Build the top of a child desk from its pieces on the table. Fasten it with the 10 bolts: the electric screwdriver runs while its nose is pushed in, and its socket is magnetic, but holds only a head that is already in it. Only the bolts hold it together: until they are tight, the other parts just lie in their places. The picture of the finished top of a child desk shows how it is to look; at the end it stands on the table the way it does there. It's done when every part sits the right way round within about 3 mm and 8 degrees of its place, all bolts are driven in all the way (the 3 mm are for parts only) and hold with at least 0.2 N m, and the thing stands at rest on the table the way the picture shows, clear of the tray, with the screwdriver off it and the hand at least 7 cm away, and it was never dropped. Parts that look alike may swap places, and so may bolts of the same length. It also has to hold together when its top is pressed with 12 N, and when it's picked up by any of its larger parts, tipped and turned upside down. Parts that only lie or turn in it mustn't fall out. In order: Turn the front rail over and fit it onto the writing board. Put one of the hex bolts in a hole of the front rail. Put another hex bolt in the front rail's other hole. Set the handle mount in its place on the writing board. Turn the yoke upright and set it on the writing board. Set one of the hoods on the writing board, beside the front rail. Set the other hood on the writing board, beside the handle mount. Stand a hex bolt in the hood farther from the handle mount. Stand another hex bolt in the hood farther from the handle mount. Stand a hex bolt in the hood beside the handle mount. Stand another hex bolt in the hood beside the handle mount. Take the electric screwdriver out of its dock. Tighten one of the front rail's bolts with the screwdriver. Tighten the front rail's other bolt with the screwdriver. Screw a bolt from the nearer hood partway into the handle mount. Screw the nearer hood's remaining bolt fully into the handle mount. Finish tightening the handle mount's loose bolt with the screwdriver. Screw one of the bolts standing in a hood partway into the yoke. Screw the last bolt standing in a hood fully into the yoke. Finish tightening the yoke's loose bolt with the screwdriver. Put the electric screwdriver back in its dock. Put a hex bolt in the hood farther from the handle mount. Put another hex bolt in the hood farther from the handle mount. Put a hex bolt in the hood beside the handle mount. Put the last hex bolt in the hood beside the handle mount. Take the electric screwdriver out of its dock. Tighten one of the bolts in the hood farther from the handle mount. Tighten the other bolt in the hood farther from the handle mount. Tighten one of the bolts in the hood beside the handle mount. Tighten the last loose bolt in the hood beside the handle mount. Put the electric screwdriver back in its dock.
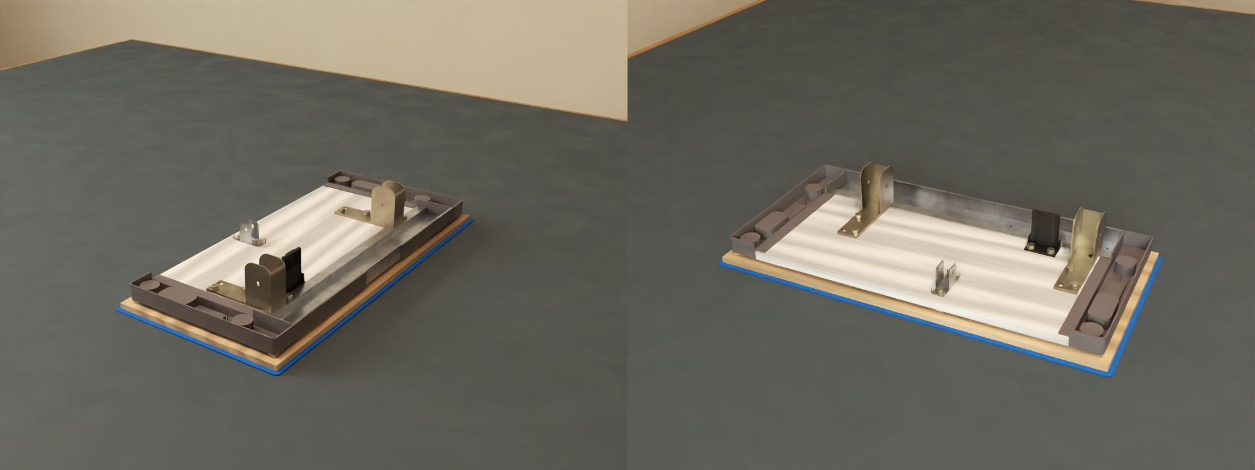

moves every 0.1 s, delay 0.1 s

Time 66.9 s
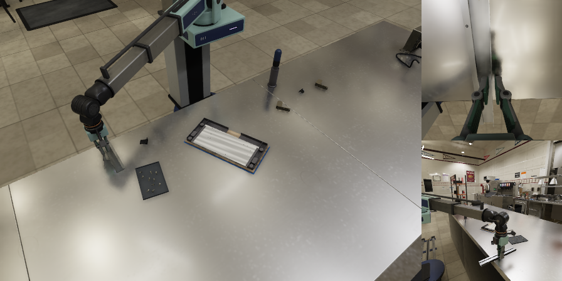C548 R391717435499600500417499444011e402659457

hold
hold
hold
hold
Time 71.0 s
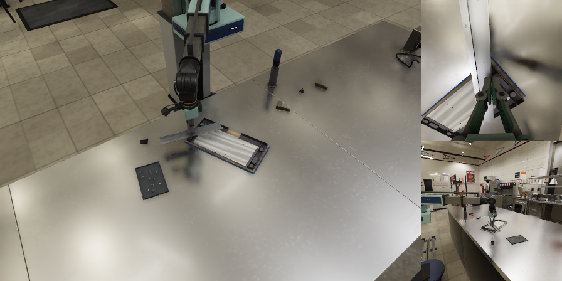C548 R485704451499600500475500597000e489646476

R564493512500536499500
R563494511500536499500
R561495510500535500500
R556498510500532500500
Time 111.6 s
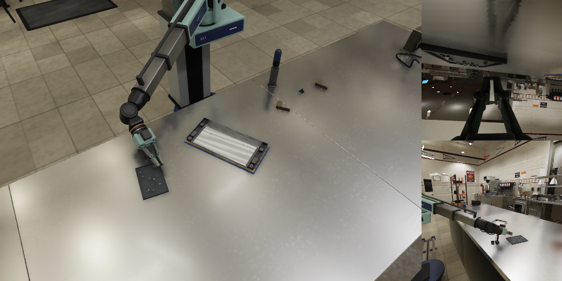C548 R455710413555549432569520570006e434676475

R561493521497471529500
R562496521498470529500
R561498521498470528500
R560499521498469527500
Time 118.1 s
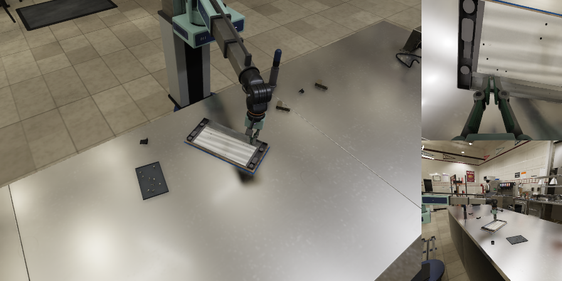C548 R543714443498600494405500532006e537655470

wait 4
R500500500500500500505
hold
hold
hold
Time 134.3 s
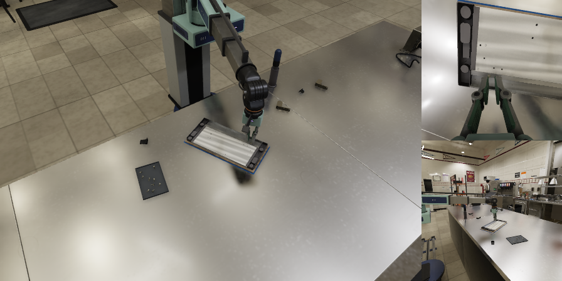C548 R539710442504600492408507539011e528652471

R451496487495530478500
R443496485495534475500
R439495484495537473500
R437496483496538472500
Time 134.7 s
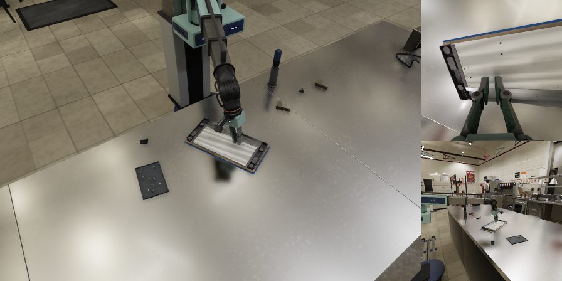C548 R520708437527594479437534570011e502654474

R437497483497539471500
R437498483497538471500
R437499484498538471500
R437499484498537471500
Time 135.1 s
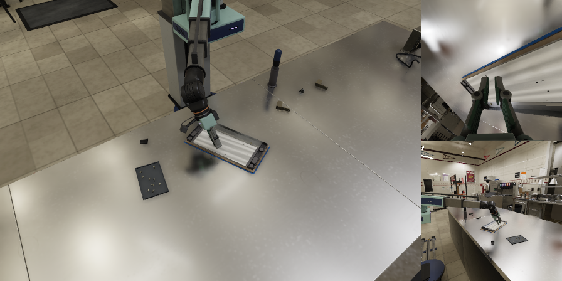C548 R501708432542583463481548585011e476659479

R438499484499536471500
R438499484499535471500
R439500484500534471500
R439501484500533471500
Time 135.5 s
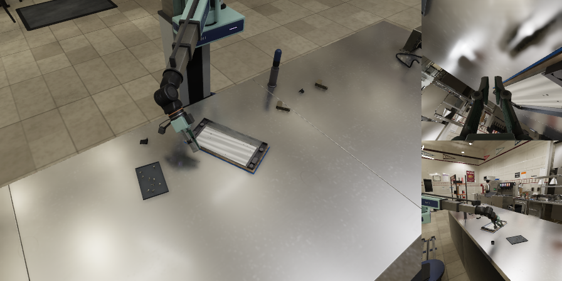C548 R480707426548567442534547582011e456667484

R440501484500532470500
R442503485500531471500
R444505485500529471500
R450508487499526474500
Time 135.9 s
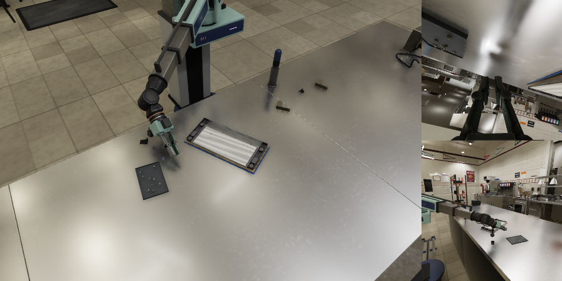C548 R458708420542549424578524558011e441676487

R456511489499522477500
R467512492499517482500
R476512494500512486500
R486510496500508492500
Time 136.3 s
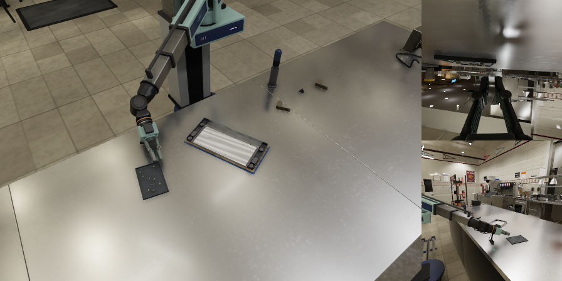C548 R446712417536540415591505541011e434684488

R492508498500504496500
R497506499
hold
R500501500
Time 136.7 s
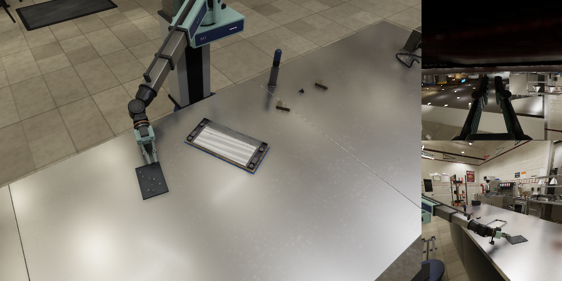C548 R443714416533538414593500536011e433686488

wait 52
R500501500
R500502499500498500500
R500504498
R501505498
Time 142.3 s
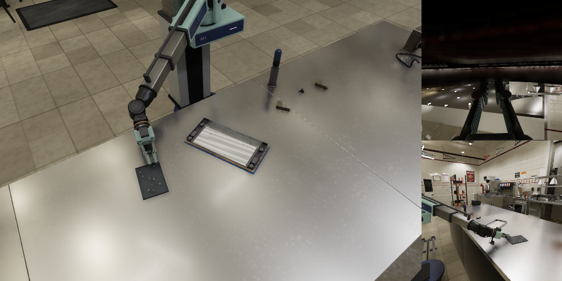C548 R443715416534538414593500537011e432687487

R501505498
R501504498
R501503498
R501503498
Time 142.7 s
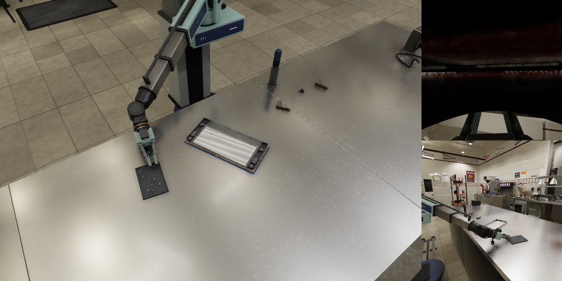C548 R443716416535538414593500538011e432688487

hold
R500502499
R500502499
R500502499
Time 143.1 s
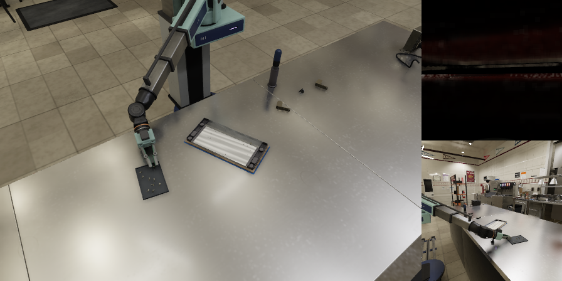C548 R444717415535538414593500538011e432689486

R500500500
hold
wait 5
R500500500500500500496
hold
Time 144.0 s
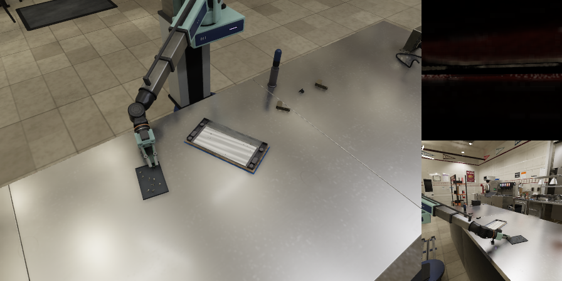C548 R444717415535538414593500538008e432689486

hold
hold
hold
R500500500500499500497
hold
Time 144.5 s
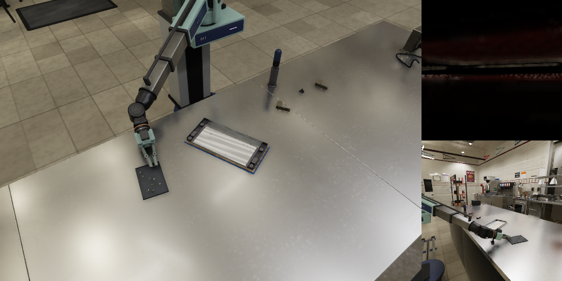C548 R444717415535538414592500538006e432689486

hold
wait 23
R500498500
R501496501500500501500
R504492503500498504500
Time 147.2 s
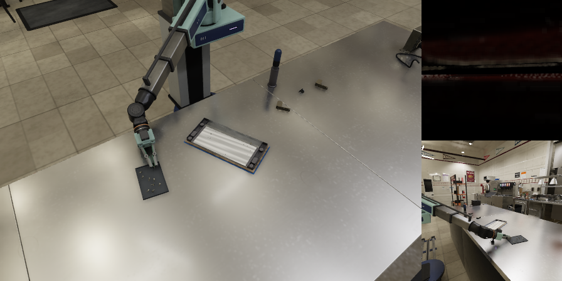C548 R444717415536538415592500539006e432688486

R508488507499495508500
R514485512499490514500
R519483516499486519500
R524484521499481524500
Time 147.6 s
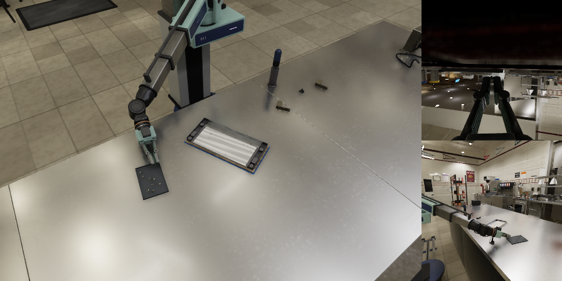C548 R447712419538542418587513547006e435682488

R529484525498478528500
R532488527498475530500
R534490528499473532500
R534494529499471532500
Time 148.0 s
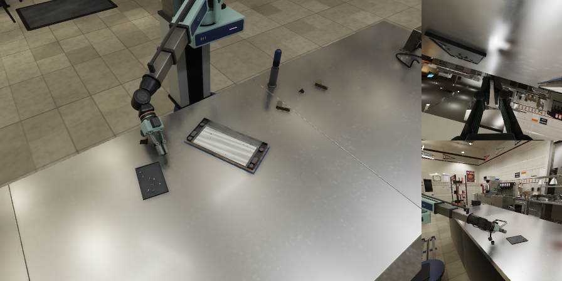C548 R456707426542552426566537565006e441672492

R534497530500470532500
R535499530500469531500
R534501530501469531500
R535501531501467530500
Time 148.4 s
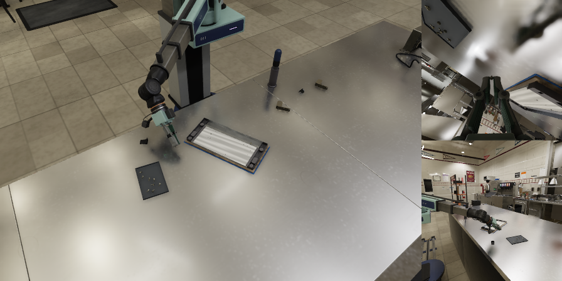C548 R468706436543568441523555580006e452663494

R535501531502466530500
R535502531503465530500
R535502531503465530500
R535503532504464529500
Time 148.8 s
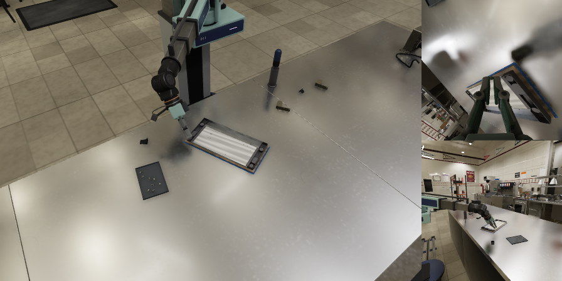C548 R480707447535584459470552580006e466656495

R536502532505463528500
R536501532506463528500
R535501531507463527500
R531502528507466524500
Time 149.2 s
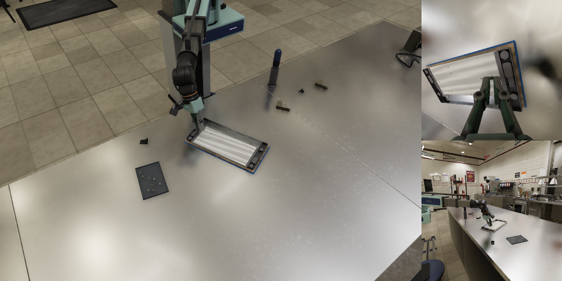C548 R492708457519595475425530559006e485652497

R527504524507470521500
R521505518506477516500
R516506513505483512500
R509506508503490507500
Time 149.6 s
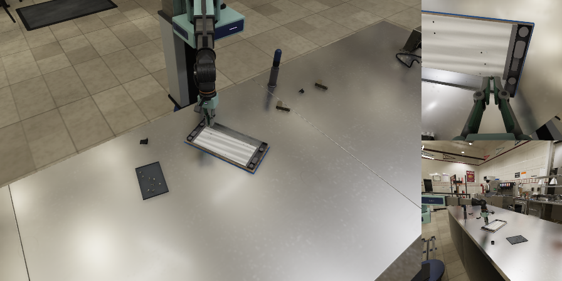C548 R501709465502599487405506532006e499652498

R505505503502494504500
R501504501
hold
hold
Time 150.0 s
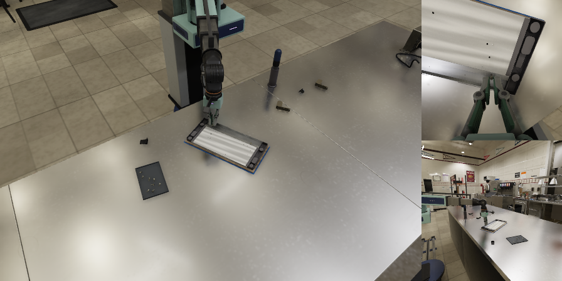C548 R503711467498599489403501525006e502653498

hold
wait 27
R501502500
R501503500
R500504500
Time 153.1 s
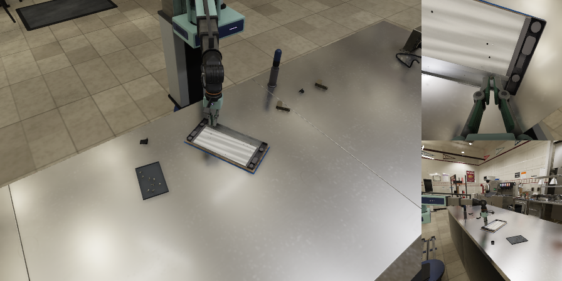C548 R503711467498599489403501525006e502653498

R500504500
hold
hold
hold
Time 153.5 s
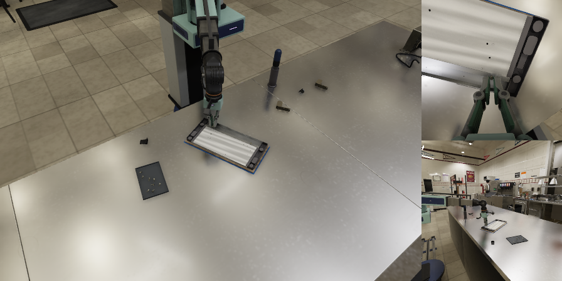C548 R503712467498599489403501525006e502654498

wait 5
R500500500499500501500
hold
R500500500499500501500
hold
hold
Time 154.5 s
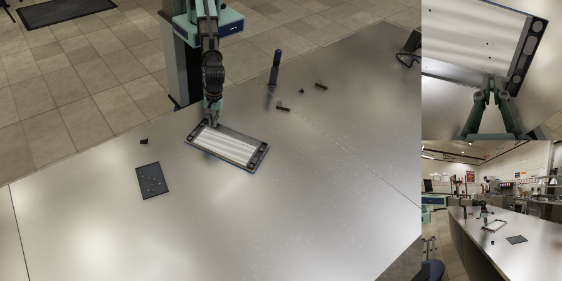C548 R503712467497599488403500525006e502654498

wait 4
R500501500
R500503500
R500505500
R500505500
hold
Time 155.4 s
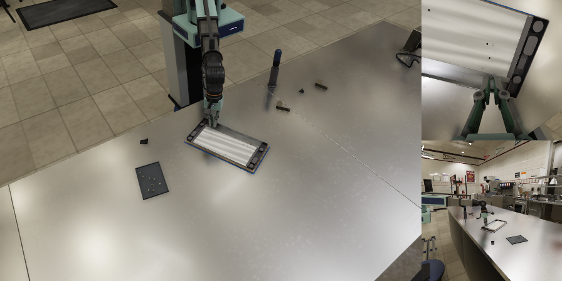C548 R503713467497599488403500525006e502655498

hold
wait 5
R500500500500500500505
hold
hold
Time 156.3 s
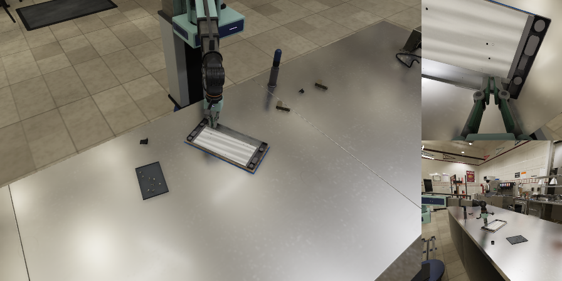C548 R503714467497599488403500525007e502655498

hold
hold
R500499500
R500497500
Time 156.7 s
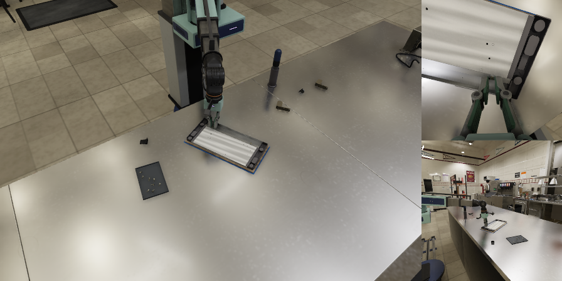C548 R503714467497599488403500525011e502655498

R500494501
R500492501
R501492502
R501493501
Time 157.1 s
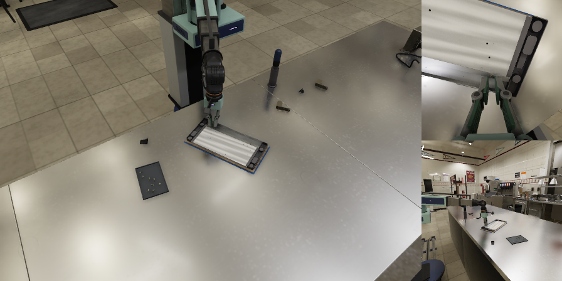C548 R503711467497599488403500525011e502653499

hold
R500498501
hold
hold
